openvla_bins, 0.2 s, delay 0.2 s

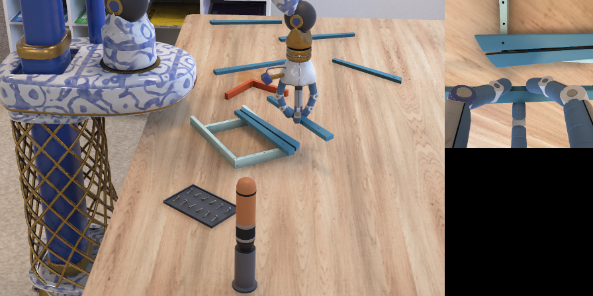R 183 -84 1833, 1 88 48, 3 -48 88, 24, tips 0 -19 147, 17 9 146, -19 11 147. Base. Camera 903, 0 -88 -48

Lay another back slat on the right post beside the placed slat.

103 128 129 127 129 128 17 128 128 128 128 128 128 128 128 128 128 128 128
